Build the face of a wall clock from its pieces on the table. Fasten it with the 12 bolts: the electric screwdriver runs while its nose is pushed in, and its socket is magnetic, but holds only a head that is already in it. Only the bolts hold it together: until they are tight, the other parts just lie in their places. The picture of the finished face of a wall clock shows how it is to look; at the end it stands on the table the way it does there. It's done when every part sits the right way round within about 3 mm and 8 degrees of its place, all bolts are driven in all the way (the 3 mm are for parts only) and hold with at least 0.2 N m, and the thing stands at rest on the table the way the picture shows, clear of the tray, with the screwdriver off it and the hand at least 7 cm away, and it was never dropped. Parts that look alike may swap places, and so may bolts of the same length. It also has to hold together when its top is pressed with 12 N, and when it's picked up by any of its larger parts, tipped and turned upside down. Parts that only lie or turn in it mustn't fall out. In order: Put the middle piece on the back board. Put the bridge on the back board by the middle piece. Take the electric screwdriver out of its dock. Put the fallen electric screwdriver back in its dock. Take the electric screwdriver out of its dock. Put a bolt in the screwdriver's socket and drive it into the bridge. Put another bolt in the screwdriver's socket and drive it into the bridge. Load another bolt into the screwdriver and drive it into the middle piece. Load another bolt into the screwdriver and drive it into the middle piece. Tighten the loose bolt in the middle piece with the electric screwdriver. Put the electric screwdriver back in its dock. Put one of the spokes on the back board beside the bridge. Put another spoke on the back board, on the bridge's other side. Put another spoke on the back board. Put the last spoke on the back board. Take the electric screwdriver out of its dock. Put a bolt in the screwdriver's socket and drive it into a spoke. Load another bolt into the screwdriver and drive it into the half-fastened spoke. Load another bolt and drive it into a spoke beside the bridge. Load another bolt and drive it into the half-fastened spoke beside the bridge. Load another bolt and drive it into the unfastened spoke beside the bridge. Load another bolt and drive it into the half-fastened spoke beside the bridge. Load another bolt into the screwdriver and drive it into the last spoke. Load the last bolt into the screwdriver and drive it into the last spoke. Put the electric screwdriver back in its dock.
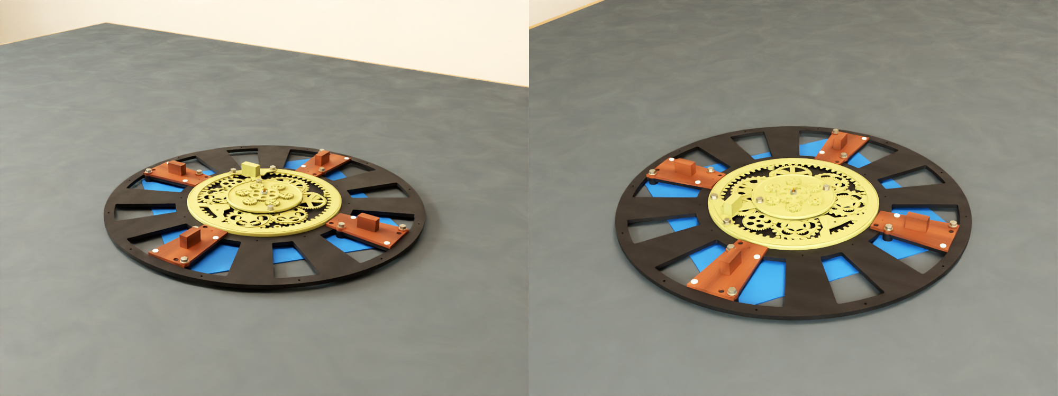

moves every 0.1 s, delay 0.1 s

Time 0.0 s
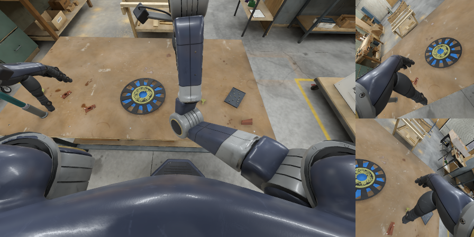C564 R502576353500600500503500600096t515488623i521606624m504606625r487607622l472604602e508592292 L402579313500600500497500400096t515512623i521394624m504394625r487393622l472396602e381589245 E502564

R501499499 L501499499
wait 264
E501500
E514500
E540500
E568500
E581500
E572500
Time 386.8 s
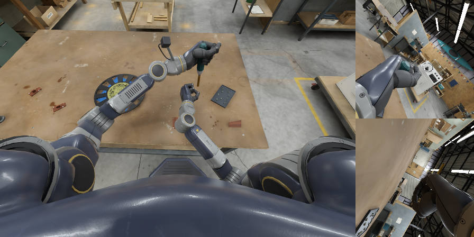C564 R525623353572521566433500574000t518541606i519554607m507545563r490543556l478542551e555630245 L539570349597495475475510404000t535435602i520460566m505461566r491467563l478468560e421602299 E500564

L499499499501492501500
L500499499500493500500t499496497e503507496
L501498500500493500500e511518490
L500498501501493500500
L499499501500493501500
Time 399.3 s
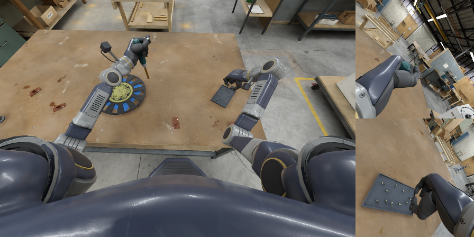C564 R577637368505600506435498576002t517535606i519559608m506544574r490540566l479539559e562618286 L472580381594499535535508407000t534435602i520460566m505461566r491467563l478468560e400608272 E500564

R509512501497502502500 L455507517499494501500
R504505500499501501500 L456507518500494501500e505503501
R501501500 L457507517500494501500
L459509517499494502500
L462512516499495502500
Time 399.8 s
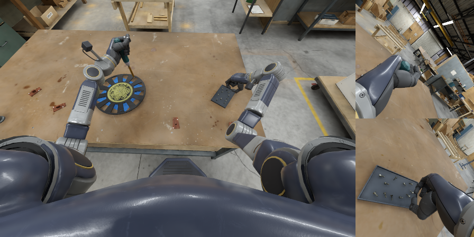C564 R581643369500600500437500578002t517535606i519559608m506544574r490540566l479539559e564617288 L445585393589500546546508412000t534435602i520460566m505461566r491467563l478468560e403610272 E500564

L472515512500497501500t500497498
L483518506l500490489
L491514503
L495508501
L498503500
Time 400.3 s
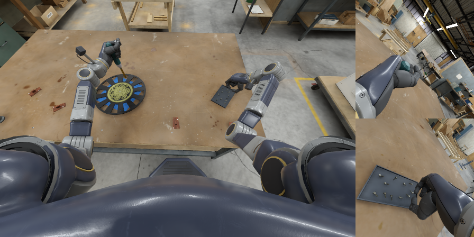C564 R581643369500600500437500578002t517535606i519559608m506544574r490540566l479539559e564617288 L433593398587501549549508413000t535435602i520460566m505461566r491467563l478468560e407612274 E500564

hold
hold
Lr498492492
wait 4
Lr499491493
hold
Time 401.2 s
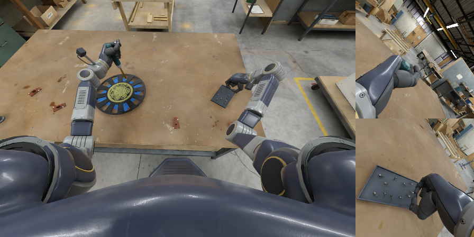C564 R581643369500600500437500578002t517535606i519559608m506544574r490540566l479539559e564617288 L433594399587501549549508413000t535435602i520460566m505461566r490467562l478468560e408613274 E500564

Lt499497498
hold
Lm500494489
Lr500491493
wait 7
Lr499492493
hold
hold
hold
hold
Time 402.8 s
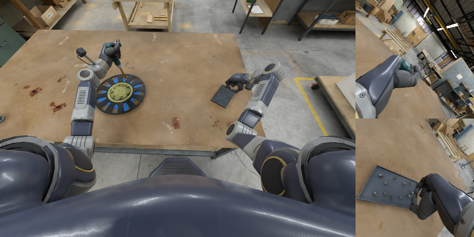C564 R581643369500600500437500578002t517535606i519559608m506544574r490540566l479539559e564617288 L433594399587501549549508413000t535435602i520460566m505461566r491467563l478468560e408613274 E500564

Lr498491493
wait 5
Li501494490
Lr499491493
Lt498497498
hold
hold
Lr500492493
hold
Lt499497498
hold
hold
hold
L500499499
